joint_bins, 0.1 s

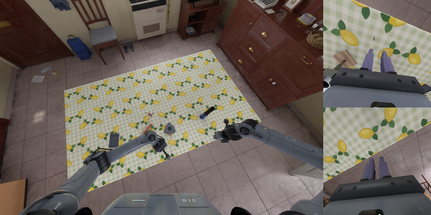R joints 52 73 -97 107 -50 -22 -63, 299 -401 173, -1 0 -100, 0 -100 0, 16. L joints 18 15 -69 85 -64 -62 158, 232 6 80, -4 -4 -100, -47 88 -1, 24. Torso joints 717. Base. Head 0 69. Camera 216 0 984, 36 0 -93, 0 -100 0

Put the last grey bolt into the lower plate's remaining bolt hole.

128 128 128 127 128 128 128 44 119 124 136 125 139 121 125 66 129 128 128 128 128 128
